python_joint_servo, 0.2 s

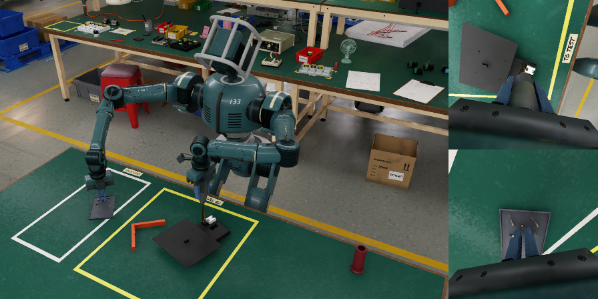R joints 96 51 -124 79 -80 62 152, 506 -368 25, 0 0 -100, -79 61 0, 8. L joints 93 31 -90 103 -87 90 -27, 433 88 174, 0 -1 -100, -98 17 0, 37. Torso joints 350. Base. Camera 1550 816 1202, -74 -42 -53, -49 87 -1
right.servo_j([1.668, 0.895, -2.169, 1.386, -1.396, 1.075, 2.661])
right.gripper.move(0.008)
left.servo_j([1.622, 0.534, -1.578, 1.805, -1.520, 1.575, -0.474])
left.gripper.move(0.037)
torso.move(0.350)
base.move(0.000, 0.000, 0.000)

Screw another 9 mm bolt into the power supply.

right.servo_j([1.658, 0.890, -2.170, 1.379, -1.396, 1.065, 2.723])
right.gripper.move(0.009)
left.servo_j([1.623, 0.534, -1.577, 1.806, -1.519, 1.576, -0.474])
left.gripper.move(0.000)
